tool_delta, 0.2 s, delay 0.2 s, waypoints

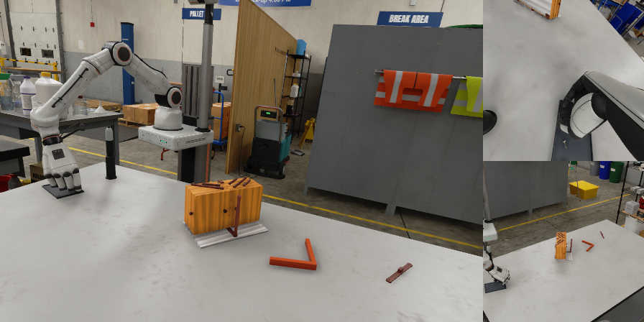R -615 496 1019, 6 96 28, 60 18 -78, 0, tips 24 58 155, 26 75 157, 10 62 97, -14 59 86, -30 57 78. Base. Camera 503, 3 30 95, 100 -10 0

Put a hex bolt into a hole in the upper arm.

R490500498t500501500i500498499m500500501r500500500l501499501 B500499500
